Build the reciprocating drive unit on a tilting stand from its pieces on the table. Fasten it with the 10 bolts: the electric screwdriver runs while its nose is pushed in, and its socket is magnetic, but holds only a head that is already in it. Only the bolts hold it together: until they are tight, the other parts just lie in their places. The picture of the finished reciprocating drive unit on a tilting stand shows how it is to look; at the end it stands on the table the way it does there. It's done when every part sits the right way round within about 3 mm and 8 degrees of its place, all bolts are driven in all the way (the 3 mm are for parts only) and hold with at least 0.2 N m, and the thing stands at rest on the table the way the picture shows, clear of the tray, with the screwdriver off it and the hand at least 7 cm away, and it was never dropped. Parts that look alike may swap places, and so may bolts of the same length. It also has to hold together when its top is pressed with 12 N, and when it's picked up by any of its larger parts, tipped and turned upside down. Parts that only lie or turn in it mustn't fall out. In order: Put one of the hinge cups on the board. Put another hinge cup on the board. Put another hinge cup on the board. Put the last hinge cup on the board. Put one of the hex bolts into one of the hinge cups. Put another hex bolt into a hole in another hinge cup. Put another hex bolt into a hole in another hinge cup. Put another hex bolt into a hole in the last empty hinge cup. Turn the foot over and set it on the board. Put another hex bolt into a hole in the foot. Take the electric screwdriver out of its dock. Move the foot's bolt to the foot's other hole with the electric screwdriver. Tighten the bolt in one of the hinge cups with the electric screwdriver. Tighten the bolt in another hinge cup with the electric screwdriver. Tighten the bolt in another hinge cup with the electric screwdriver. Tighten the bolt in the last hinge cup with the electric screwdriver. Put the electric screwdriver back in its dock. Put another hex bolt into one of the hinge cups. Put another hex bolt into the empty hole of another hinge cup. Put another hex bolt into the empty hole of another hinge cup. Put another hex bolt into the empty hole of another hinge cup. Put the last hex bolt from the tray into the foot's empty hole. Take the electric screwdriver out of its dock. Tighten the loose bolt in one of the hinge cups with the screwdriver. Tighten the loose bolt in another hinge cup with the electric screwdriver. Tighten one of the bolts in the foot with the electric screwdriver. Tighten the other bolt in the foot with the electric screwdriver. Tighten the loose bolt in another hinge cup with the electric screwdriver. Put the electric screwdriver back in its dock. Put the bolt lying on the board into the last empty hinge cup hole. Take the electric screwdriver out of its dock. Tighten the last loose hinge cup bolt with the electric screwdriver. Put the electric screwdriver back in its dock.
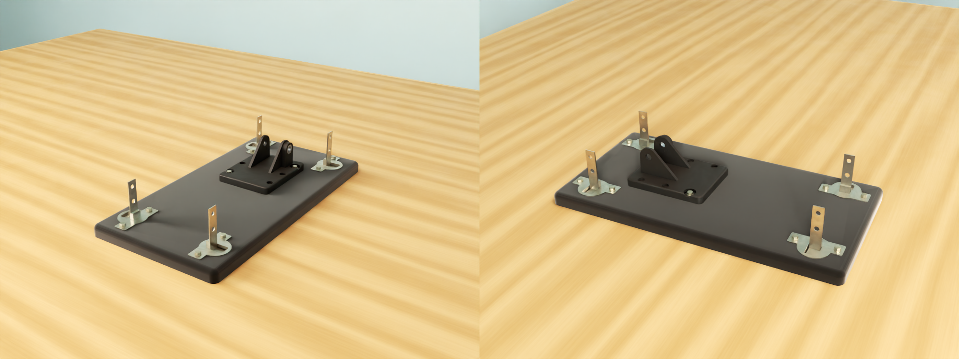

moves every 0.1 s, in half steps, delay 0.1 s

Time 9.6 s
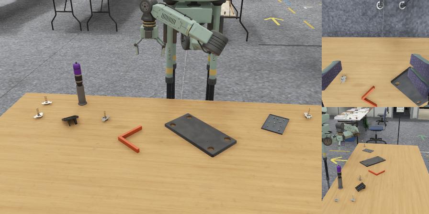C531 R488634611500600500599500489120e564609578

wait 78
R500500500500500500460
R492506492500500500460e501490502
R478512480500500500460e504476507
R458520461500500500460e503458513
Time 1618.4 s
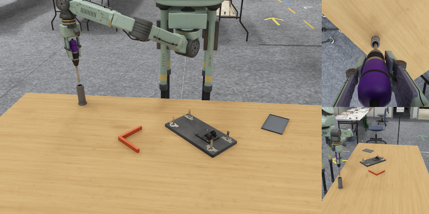C531 R394628601501600500422501437036e479593586

R500510502
R500520500
R500532502
R500544502e505514487
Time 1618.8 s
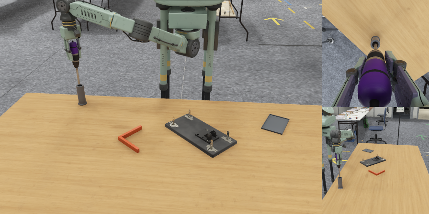C531 R394632601501600500422501437036e479596584

R499556504
R497564503
R498570501e502528484
R498562500
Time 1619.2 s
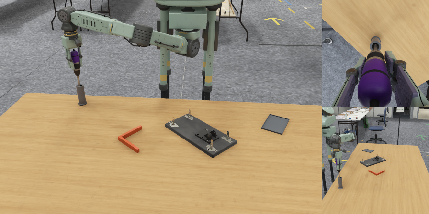C531 R393647602501600500423501437036e480601581

R500548498
R502534499
R502522499
R502512499
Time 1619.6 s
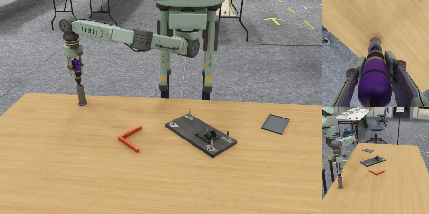C531 R394654601501600500422501437036e480605579

hold
R500498500
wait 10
R504496501
R504498499
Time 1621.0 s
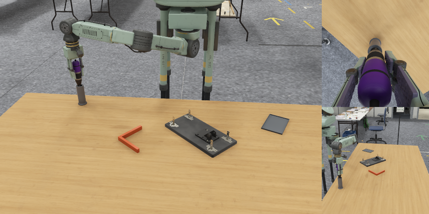C531 R394655601501600500422501437036e480605578

hold
R500500500
R500502502
R502504500
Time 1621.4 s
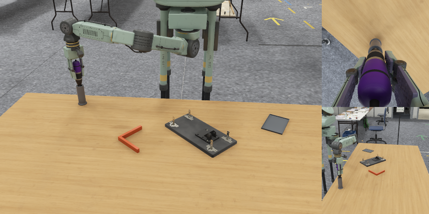C531 R394656601501600500423501437036e481605578

R502504500
R500504500
R500504500
R500506500
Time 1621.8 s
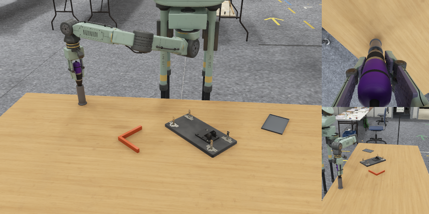C531 R394657601501600500422501437036e481606578

R502506500
R501506502
R501504502
R501504502
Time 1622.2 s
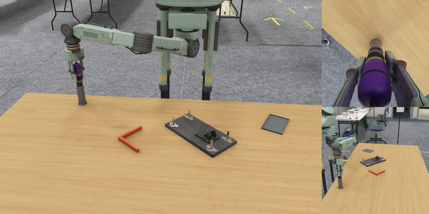C531 R394658601501600499423500437036e481607577

R500498500500500500500
hold
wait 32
R501496502
hold
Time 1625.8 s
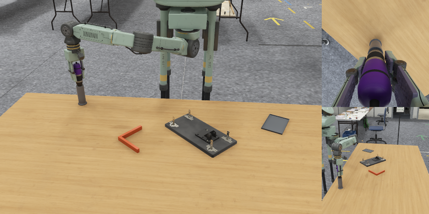C531 R394658601501600499423500437036e481607577

hold
hold
R500500502500500498520
hold
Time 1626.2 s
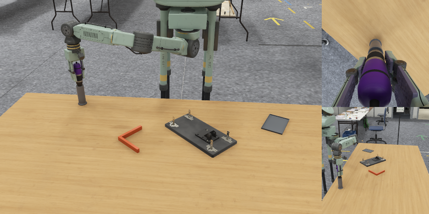C531 R394658602501600499422500437038e481607577

hold
hold
hold
hold
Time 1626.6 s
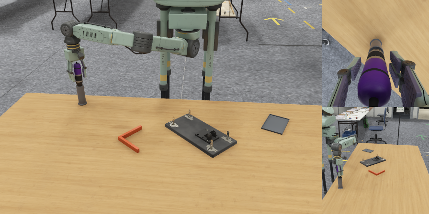C531 R394658602501600499423501437056e480607578

hold
R500492500
R500480500
R502458499
R502442499
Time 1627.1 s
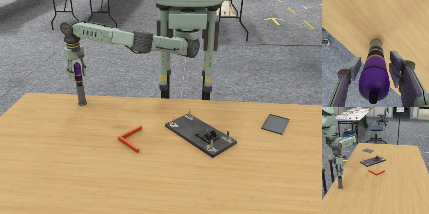C531 R395654602501600499423501437056e480605578

R502424499e502464517
R500414500
R500414500
R500424500
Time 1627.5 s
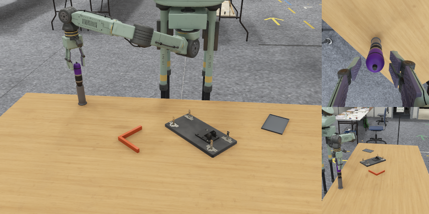C531 R395638601501600499422500437056e480598582

R500444502e497474522
R500466502
R498484501
hold
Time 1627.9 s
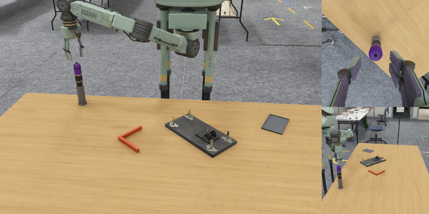C531 R395629602501600499422501437056e479594586

R500500500
hold
hold
hold
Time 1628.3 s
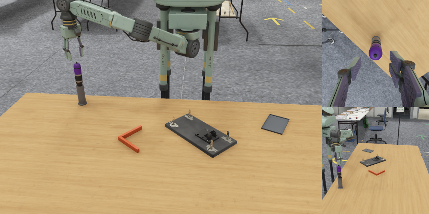C531 R395629602501600499423501437056e479594586

hold
hold
hold
hold
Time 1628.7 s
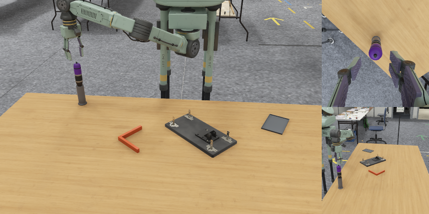C531 R395629602501600499423501437056e479594586

hold
hold
hold
hold
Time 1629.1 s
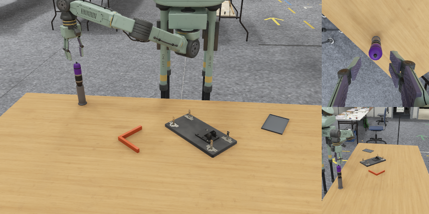C531 R395629602501600499423501437056e479594586

done
